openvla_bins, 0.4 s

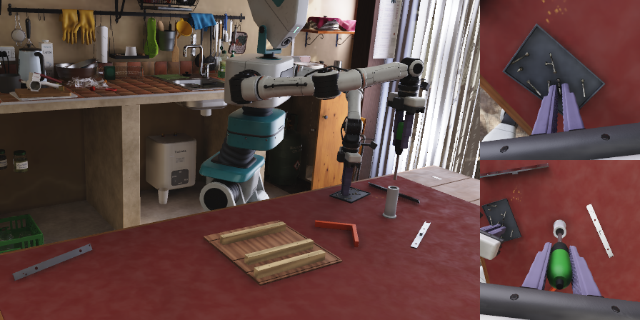R 547 -56 1766, -5 96 28, 41 28 -87, 30. L 408 123 2011, -6 95 29, 11 30 -95, 9. Base. Camera 702, 5 -95 -29

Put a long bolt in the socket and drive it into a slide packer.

128 128 128 128 128 128 0 128 131 129 128 128 128 12 128 128 128
